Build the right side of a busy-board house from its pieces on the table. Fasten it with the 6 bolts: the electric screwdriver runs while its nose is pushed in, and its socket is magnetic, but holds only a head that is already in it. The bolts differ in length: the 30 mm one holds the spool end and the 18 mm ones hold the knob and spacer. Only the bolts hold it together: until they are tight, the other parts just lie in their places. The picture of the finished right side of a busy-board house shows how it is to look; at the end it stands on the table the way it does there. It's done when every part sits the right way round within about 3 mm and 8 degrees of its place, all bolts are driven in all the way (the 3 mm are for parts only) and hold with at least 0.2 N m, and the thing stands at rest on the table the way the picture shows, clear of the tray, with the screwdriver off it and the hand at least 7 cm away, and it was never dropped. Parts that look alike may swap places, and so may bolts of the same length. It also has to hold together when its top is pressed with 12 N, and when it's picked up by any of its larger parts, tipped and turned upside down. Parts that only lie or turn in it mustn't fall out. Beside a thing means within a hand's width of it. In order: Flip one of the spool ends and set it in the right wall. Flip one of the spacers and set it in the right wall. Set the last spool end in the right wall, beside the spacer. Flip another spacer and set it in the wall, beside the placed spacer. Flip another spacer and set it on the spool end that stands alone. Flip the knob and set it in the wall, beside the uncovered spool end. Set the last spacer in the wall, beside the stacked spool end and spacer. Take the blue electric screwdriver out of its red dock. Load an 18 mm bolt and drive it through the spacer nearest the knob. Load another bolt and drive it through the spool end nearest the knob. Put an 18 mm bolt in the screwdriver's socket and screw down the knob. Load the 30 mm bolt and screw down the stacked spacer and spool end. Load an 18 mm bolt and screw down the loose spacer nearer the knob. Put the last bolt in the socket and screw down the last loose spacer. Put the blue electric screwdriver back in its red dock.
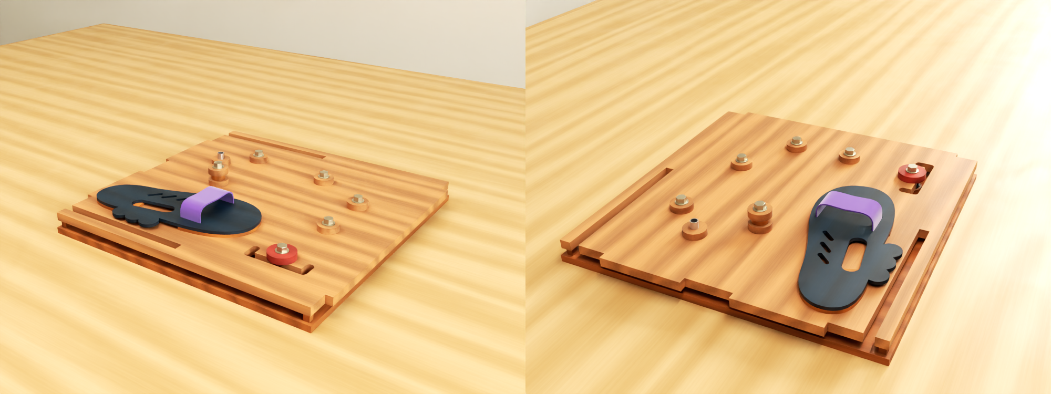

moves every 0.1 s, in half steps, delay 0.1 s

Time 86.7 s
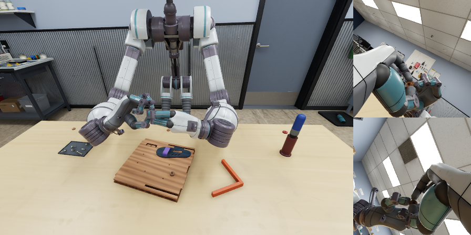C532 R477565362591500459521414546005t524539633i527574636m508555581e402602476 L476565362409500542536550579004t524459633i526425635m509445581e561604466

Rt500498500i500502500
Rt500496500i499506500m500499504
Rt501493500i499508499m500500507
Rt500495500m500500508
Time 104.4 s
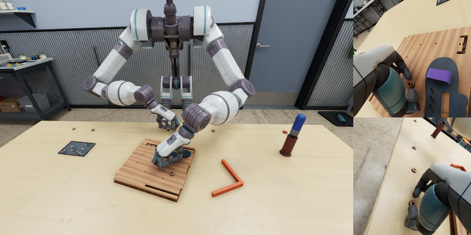C532 R482637437500600500594500467010t524537632i526580634m509554588e359589500 L487632366500600500590500543014t524466633i526418635m509446592e587588458

R500504500i500502501
R500504500
R500504500
R500504500
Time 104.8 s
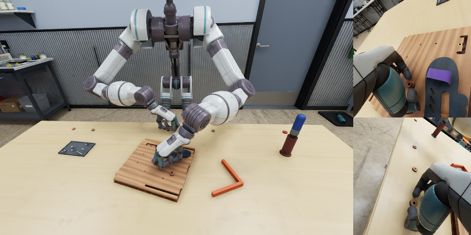C532 R482638437500600500594500467013t524535633i526582635m508554593e359589500 L487632366500600500590500543014t524466633i526418635m509446592e587588458

hold
R500500500
Ri499500501
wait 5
Rt500501500i500499500
Rt500505500i500495500
hold
Ri500495500
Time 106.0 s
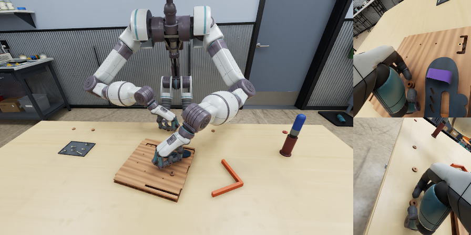C532 R482637437500600500594500467007t524538633i526578635m509554593e359589500 L487632366500600500590500543014t524466633i526418635m509446592e587588458

Ri500495500
Rt500501500i500495500
Rt500498500i500500501
Rt500500499i500499499m500500499
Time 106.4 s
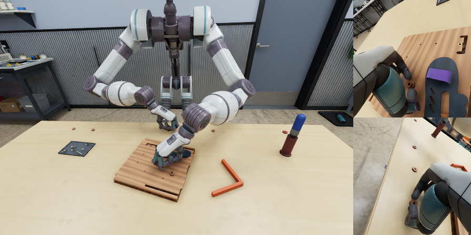C532 R482637437500600500594500467005t524539633i527574636m509554593e359589500 L487632366500600500590500543014t524466633i526418635m509446592e587588458

Rt501502498i501498498m500499496
Rt501504499i501496498
Rm500500496
Rt500503500m500500496
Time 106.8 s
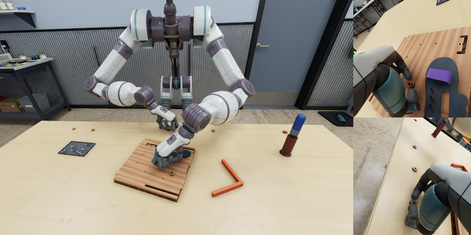C532 R482638437500600500594500467004t524539633i527574635m509553589e359589500 L487632366500600500590500543014t524466633i526418635m509446592e587588458

Rm500500496
Rm500500496
Rm500500496
Rm500501497
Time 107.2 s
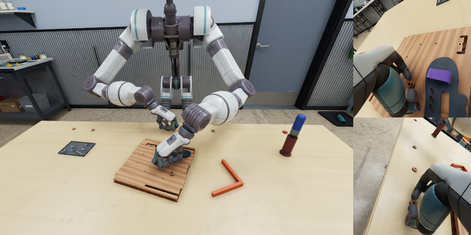C532 R482637437500600500594500467004t524539633i527574635m509554583e359589500 L487632366500600500590500543014t524466633i526418635m509446592e587588458

hold
Rm500501499
Rm500501499
hold
Rt500503499
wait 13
Ri500497499
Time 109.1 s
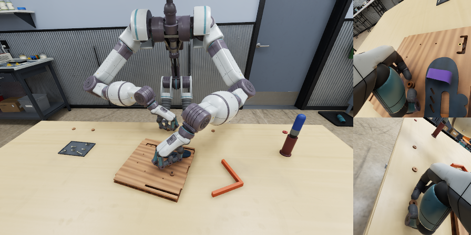C532 R482637437500600500594500467005t524539633i527574635m509555581e359589500 L487632366500600500590500543014t524466633i526418635m509446592e587588458

hold
hold
hold
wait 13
R500490500 L500490500
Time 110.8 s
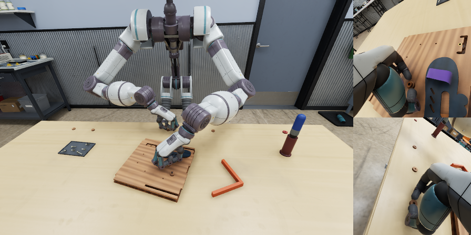C532 R482637437500600500594500467005t524539633i527574635m509555581e359589500 L487632366500600500590500543014t524466633i526418635m509446592e587588458

R500472500 L500470500
R500448500i501496499 L500446502498502502500t500504500i500497500
R498424498502500498500t500504499 L498424504496504506500
R491414491505502492500 L493420509493506511500
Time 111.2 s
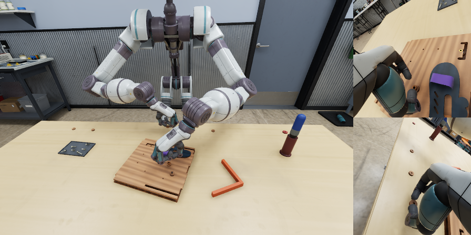C532 R482627437501600500594499467005t524539633i527573636m509555581e357586497 L487621367498600498591503542018t524469633i526415635m509446592e589585457

R482418477511504481500 L485428513487512519500
R476436468516504473500 L479440518484516525500
R473452460518504471500 L477446518482516527500
R473462458518506469500 L477446518480516528500
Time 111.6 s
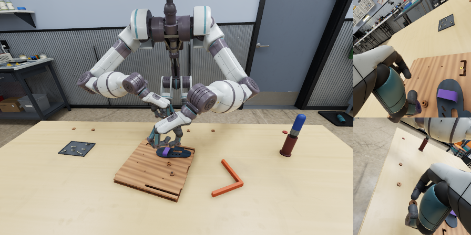C532 R478612431518598509592487464004t524539633i527573636m509555581e352580497 L482606370481597488592522531019t524469633i526415635m509446592e593586460

R471468458518506467500 L477446518480516528500
R471468458518506467500 L477446518482516529500
R471468458518506467500 L477446518482516529500
R473468458518506469500 L475446518482516527500
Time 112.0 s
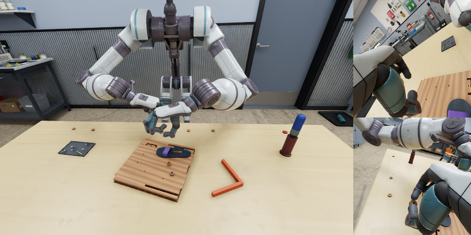C532 R473604423541589520585470457004t524539633i527573636m509555581e350580501 L476594373459589477588544515019t524469633i526415635m509446592e595590465

R473470460518506469500 L473450518482516527500
R473470460518506467500 L473448518480518528500
R473470460518506467500 L477450516480516528500
R473470460518506469500 L477450516482516529500
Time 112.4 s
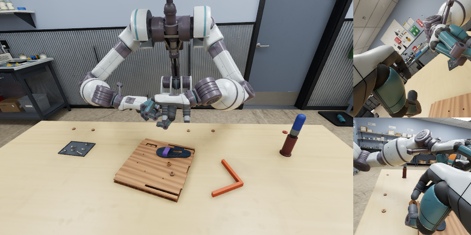C532 R468596415562574528575457449004t524539633i527573636m509555581e353585503 L470581377440575471579562497019t524469633i526415635m509446592e591595468

R475468460518506469500 L475450516482516529500
R475470460518506467500e524524498 L475450516480516528500
R473472460518506467500t501504498 L475450516480518528500
R473472462518506469500 L475450514482518527500
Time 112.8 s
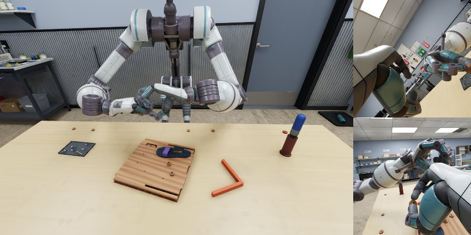C532 R463588406578553534561448440004t524539633i527573636m509555581e358590502 L464569380423556471563575478019t524469633i526415635m509446592e582601471

R475470464518506469500 L475450512482516527500
R477472464518506467500 L469458508484514525500
R477472462518506467500 L456470505485512521500
R477472462518504469500 L454486499491508515500e447506488
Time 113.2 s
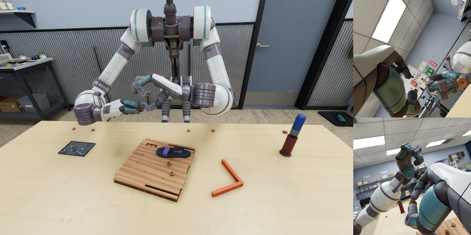C532 R458580398589528535545443431004t524540633i527573636m509555581e365596501 L457559383411537474545581462019t524469633i526415635m509446592e568606470

R477472464518504469500 L459502493496504506500
R479470463518506469500 L475508492
R477470466518506469500e560542500 L490504497
R477470466518506467500e578552500
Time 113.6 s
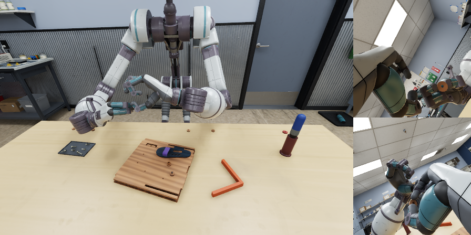C532 R452572390594502534529444422004t524540633i527573636m509555581e374602499 L451560381409534475542581460019t524469633i526415635m509446592e563606468

R482474467518506467500e578548500
R482472467516506469500e574540497
R484474471516506473500e570534497
R486480475514504477500e562526498
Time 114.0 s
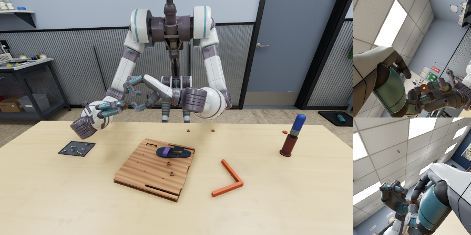C532 R448565383593476529514450415004t524540633i527573636m509555581e390611499 L451560381410534475542581460019t524469633i526415635m509446592e563606468

R489484481509504481500e548518497
R493490488505502488500
R498496494e516508499
R498498498
